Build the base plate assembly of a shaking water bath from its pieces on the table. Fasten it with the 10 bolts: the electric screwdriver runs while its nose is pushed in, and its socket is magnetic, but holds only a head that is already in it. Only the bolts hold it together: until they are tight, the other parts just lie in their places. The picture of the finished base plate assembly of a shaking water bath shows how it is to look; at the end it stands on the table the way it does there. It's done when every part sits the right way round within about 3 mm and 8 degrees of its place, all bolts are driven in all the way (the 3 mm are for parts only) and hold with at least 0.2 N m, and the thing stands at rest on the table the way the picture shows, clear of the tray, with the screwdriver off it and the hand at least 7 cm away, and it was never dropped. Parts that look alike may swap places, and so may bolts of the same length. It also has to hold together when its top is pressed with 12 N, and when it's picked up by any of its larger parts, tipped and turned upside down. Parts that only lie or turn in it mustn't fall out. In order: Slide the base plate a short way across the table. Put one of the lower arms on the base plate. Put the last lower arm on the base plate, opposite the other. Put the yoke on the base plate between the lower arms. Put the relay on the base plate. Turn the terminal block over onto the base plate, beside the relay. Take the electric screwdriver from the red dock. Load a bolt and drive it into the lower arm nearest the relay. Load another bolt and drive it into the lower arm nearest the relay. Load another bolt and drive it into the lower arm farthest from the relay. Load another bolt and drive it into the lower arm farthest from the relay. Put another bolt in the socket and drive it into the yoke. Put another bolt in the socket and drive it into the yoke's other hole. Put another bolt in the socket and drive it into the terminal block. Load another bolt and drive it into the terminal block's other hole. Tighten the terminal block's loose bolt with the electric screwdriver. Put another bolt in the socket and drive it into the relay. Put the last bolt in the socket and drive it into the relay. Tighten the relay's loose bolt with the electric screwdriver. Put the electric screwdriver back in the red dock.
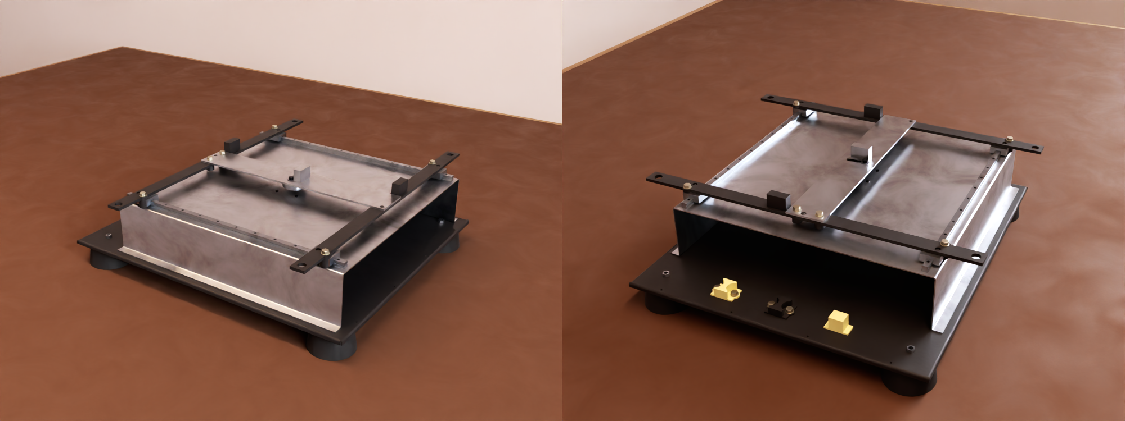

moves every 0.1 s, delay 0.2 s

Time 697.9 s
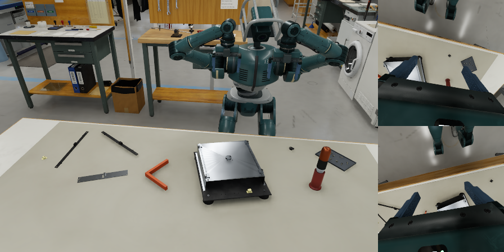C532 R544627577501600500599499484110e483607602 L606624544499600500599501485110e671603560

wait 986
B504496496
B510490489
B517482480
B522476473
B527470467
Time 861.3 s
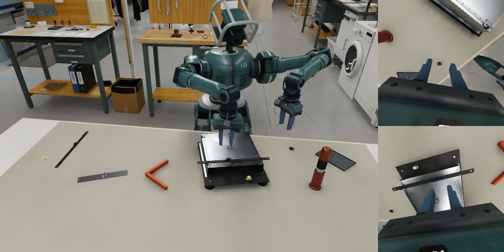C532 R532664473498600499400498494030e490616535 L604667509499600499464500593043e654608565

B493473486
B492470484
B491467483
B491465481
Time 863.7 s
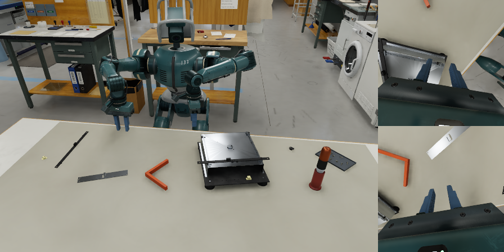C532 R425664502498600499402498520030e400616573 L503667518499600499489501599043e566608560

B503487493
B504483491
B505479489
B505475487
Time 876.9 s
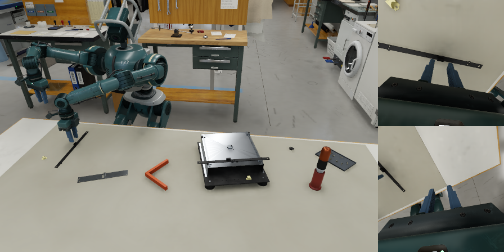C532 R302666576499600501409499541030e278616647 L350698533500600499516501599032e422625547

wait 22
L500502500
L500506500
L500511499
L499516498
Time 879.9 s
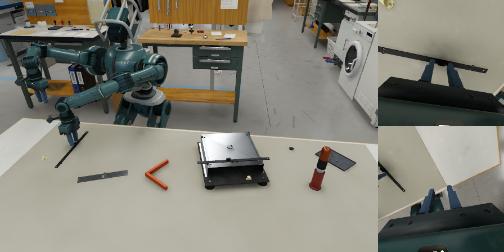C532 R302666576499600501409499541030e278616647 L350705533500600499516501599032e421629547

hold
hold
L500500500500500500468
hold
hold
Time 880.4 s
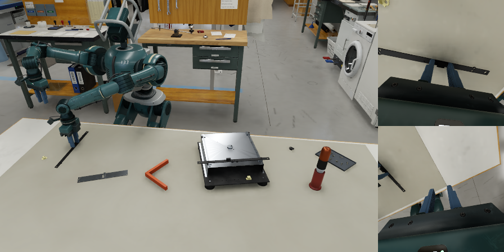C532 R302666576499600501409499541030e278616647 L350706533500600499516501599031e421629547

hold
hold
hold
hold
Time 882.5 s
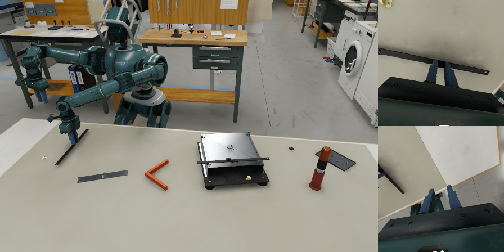C532 R302666576499600501409499541030e278616647 L351699535500600499516501599017e424623547

L509474522
L508481519
L506489514
L503495508501500500500
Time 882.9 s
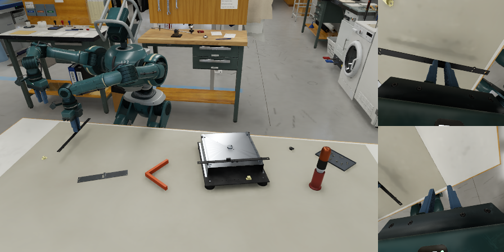C532 R302666576499600501409499541030e278616647 L355687544499600499516501599017e429615547

L501498503
hold
hold
L500500500
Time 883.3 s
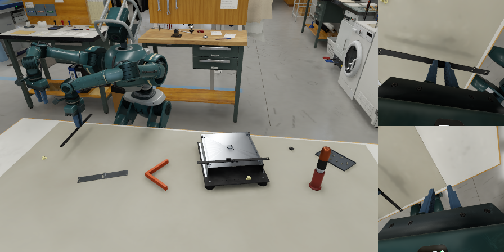C532 R302666576499600501409499541030e278616647 L356685547499600500516500599017e430614547

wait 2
B500501505
B500504517
R500500500 B500508534
B499511550
B499514562
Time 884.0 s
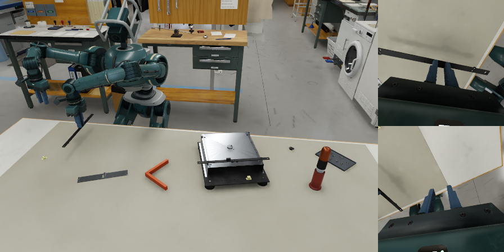C532 R307666571499600501407499537030e280616641 L362685544500600500511500599017e436614548

B499515569
B499516572
B499516571
B499514564
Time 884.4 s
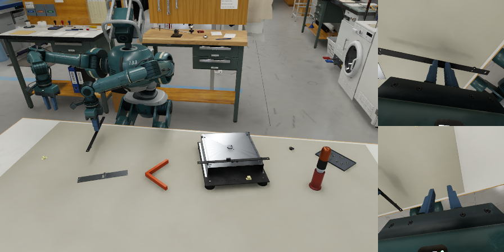C532 R330666551499600501402499519030e290616615 L390685535499600500492500600017e461614553

B499511552
B499508538
B500505521
B500503511
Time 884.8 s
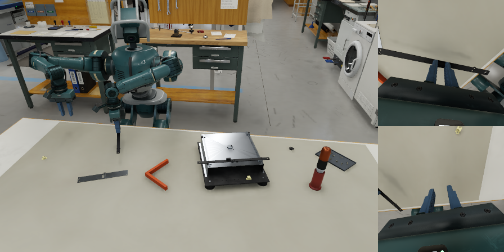C532 R352666539498600500400498503030e302616595 L413685532499600500477500597017e481614561

B501503515
B503506531
B504511549
B505514562
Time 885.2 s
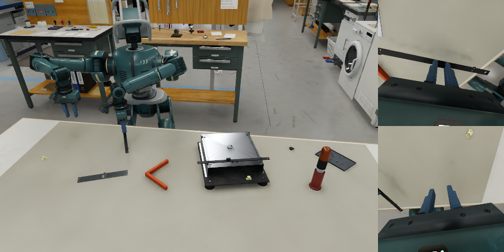C532 R359666535499600500400499498030e306616588 L420685532500600499472500596017e487614564

B505516569
B505516572
B505515570
B504514563
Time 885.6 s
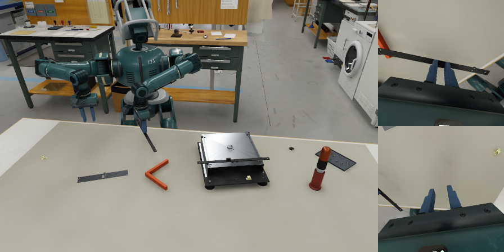C532 R388666523499600500402499479030e326616566 L449685532500600499454500589017e508614576

B504511551
B503508537
B502504520
hold
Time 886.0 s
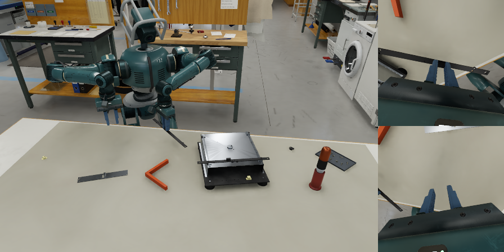C532 R413666518498600500407498464030e345616551 L472685536499600499441500580017e523614589

hold
hold
hold
hold
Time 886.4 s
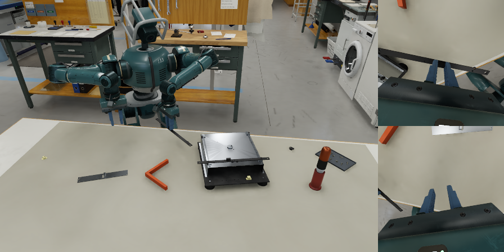C532 R415666518499600500407499463030e346616550 L473685536500600500440500580017e524614590

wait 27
L501496500500499500500
L502491500500497500500
L509482498500493500500
L517475495500490500500
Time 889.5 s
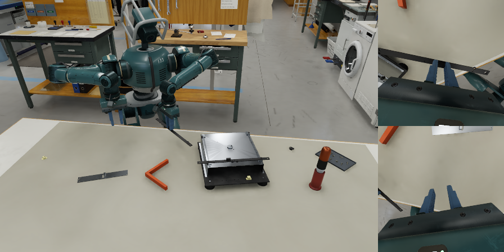C532 R415666518499600500407499463030e347616550 L473685536500600500440500580017e524614590

L531474492500484500500
L543477489500480500500
L551483487500476500500
L553488487500474499500
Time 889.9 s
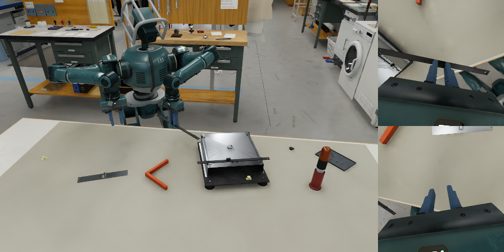C532 R415666518499600500407499463030e347616550 L480676535500600499429500570017e527610593

L554492488500473499500
L554493489500473499500
L556497489500474500500
L557500489500475500500
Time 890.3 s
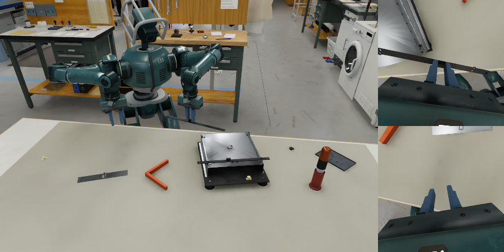C532 R415666518499600500407499463030e347616550 L505670529500600500406500535017e535610598

L553508489500478499500
L543514490500483499500e500511495
L530520492500488499500
L519522494500492499500
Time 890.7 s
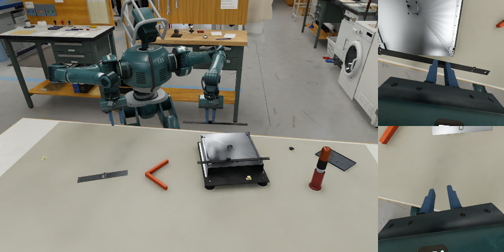C532 R415666518499600500407499463030e347616550 L527672524500600500400500502017e537615598

L510518497
L503512498500499500500
L500505499
hold
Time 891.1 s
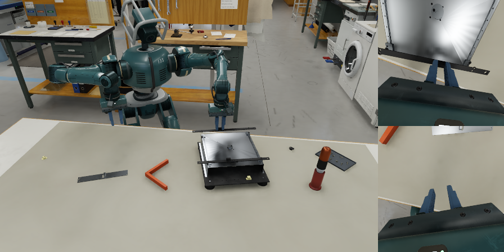C532 R415666518499600500407499463030e347616550 L534679522501600501400501492017e537619596

hold
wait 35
L501501501
L501504501
L502507500
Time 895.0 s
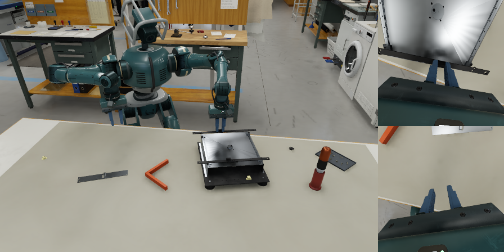C532 R415666518499600500407499463030e347616550 L534680522501600500400501492017e537619596

L502508500
L501507500
L500505500
L500503500
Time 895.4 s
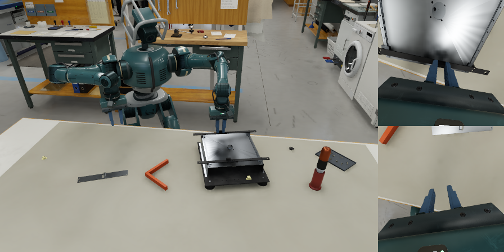C532 R415666518499600500407499463030e347616550 L535683522501600500400501492017e537621596

L500502500
L501502500
hold
hold
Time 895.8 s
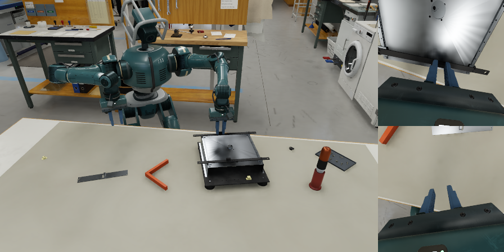C532 R415666518499600500407499463030e347616550 L535684522500600500400501492017e537621596

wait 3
L501502500500500499515
L501502500500500499513
hold
hold
L499498500
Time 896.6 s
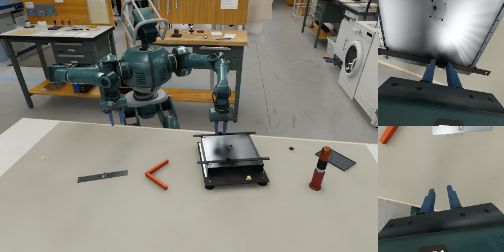C532 R415666518499600500407499463030e347616550 L535685522501600500400501492031e537621596

L499496499
L499489499
L499482500
L499478501
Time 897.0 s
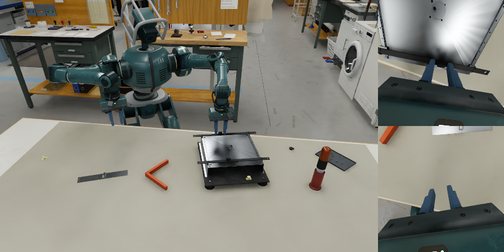C532 R415666518499600500407499463030e347616550 L535683521501600500400501492030e537620596

L499481500
L500487500
hold
L500499500
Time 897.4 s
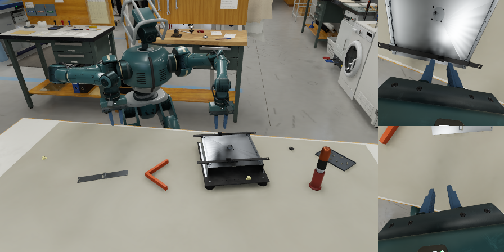C532 R415666518499600500407499463030e347616550 L535675522501600500400501492030e536617597

hold
hold
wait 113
R500499499500500500503
R500496497
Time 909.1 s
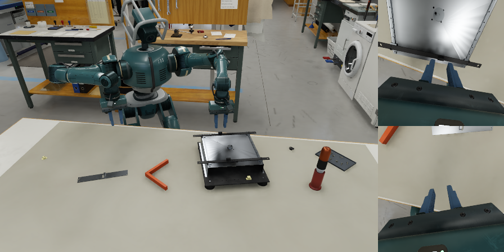C532 R415666518499600500407499463030e347616550 L535675522501600500400501492030e536617597

R499495491500501500494
R496498482
R493506472500502500492
R491516462500504500500
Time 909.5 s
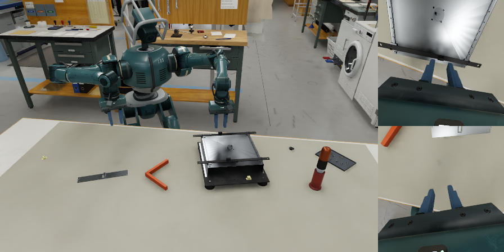C532 R414665514499600500407499464027e348616549 L535675522501600500400501492030e536617597

R489523455500505500497
R488527453500505500500
R489529454499505500500
R492532455499506500500
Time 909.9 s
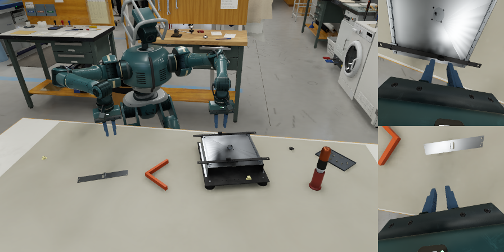C532 R410673497499600501405499470022e353620545 L535675522501600500400501492030e536617597

R493534457499505500500
R493535464499504500500e523515489
R493534473499503500500
R495531482499503500500
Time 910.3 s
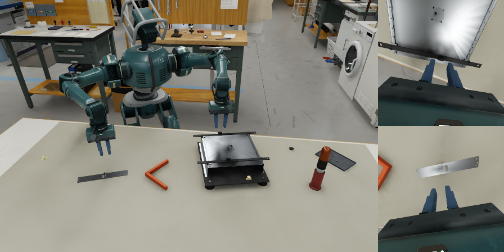C532 R406687480499600501403499476022e362627540 L535675521501600500400501492030e536617597

R498526489
R500517495
R500509498
hold
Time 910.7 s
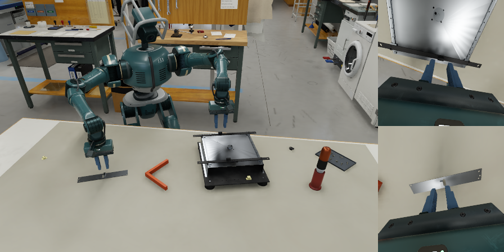C532 R405697475499600500402499479022e367632538 L535675522501600500400501492030e536617597

hold
R500500500
hold
hold
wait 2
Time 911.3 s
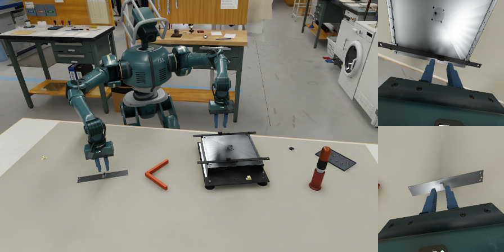C532 R405698474499600500402499479022e367633538 L535675522501600500400501492030e536617597

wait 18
R500501500
R500504501
R499509501
R498514501
R498516500
R498513500
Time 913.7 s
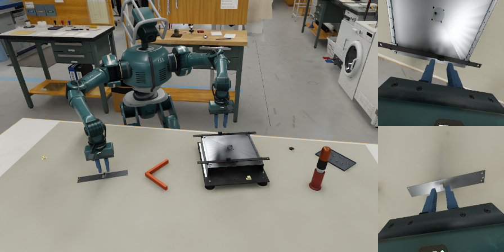C532 R405700475499600500402499479022e366633538 L535675522501600500400501492030e536617597

R499508500
R500504500
hold
hold
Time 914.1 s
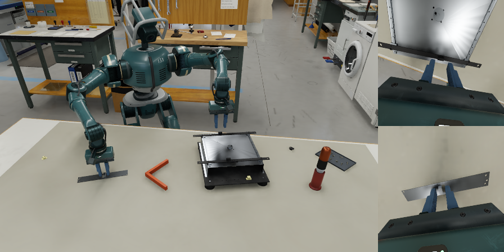C532 R404705475499600500402499479022e366636538 L535675522501600500400501492030e536617597

R500500500500500500478
hold
hold
hold
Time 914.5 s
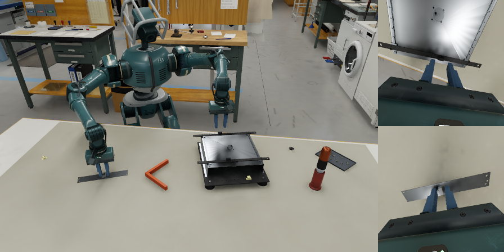C532 R404705475499600500402499479010e366636538 L535675522501600500400501492030e536617597

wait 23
R500499500
R499495500
R499489501
R500475503
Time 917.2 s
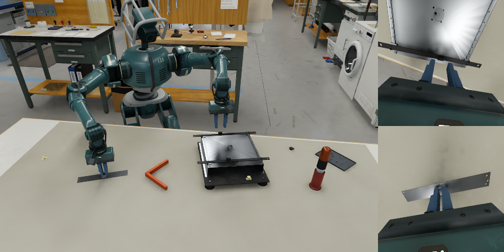C532 R404705475499600500402499479007e366636538 L535675521501600500400501492030e536617597

R500462505
R498452507
R495449510 L500499500
R493447514 L500497499
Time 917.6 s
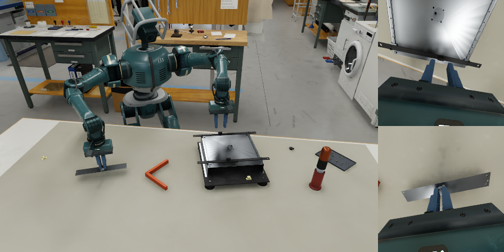C532 R404694476499600500402499479007e364632539 L535675522501600500400501492030e536617597

R492447518 L500493499
R492450518e485477511 L500488500
R493455517 L500483500
R495462514 L500482500
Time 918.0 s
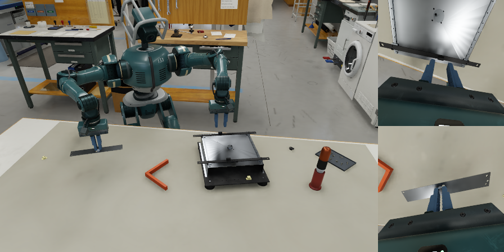C532 R401672482499600499402499479007e357622543 L535673521501600500400501492030e536616596

R497470511 L501484500
R498480507 L501489500
R499489504 L500493500
R499496502 L500496500
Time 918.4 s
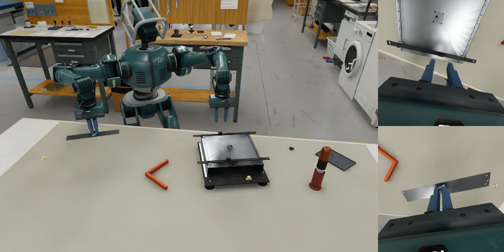C532 R399657488499600500402499479007e353615546 L535666521501600500400501492030e534613596

hold
hold
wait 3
B501502502
B506508507
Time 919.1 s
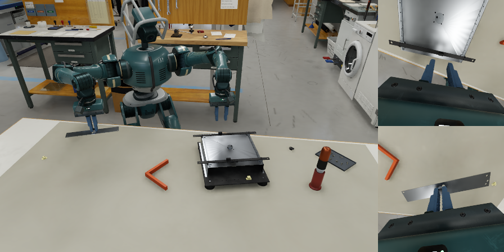C532 R399656488499600500402499479007e353615547 L535665521501600500400501492030e534613596

B512516514
B517525521
B520530526
B521532528
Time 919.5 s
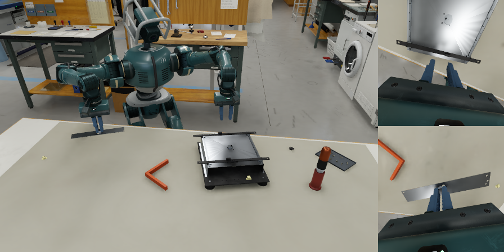C532 R411656485499600500403499476007e364615542 L546665523502600500401502489030e543613598

B520530527
B517526523
B513519516
R499499500 B507510509
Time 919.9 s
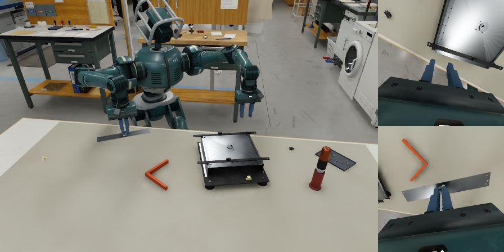C532 R439656481498600500405498468007e387615534 L570665529501600500402501481030e561613604

B504505505
B507508509
B515517517
B523525525
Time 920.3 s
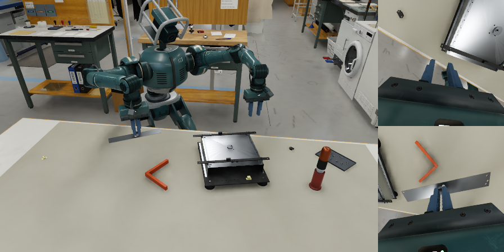C532 R445656481499600500406499466007e392615533 L576665531501600500402501479030e565613605

B527530530
B527530530
B524527526
B518520519
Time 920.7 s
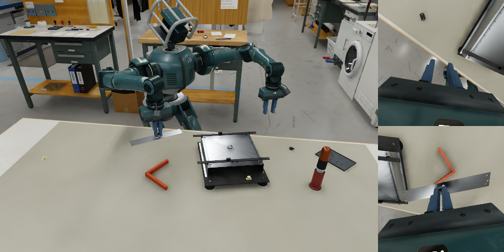C532 R475656477499600500409499458007e418615524 L601665538501600501404501471030e584613611

B510511511
hold
hold
hold
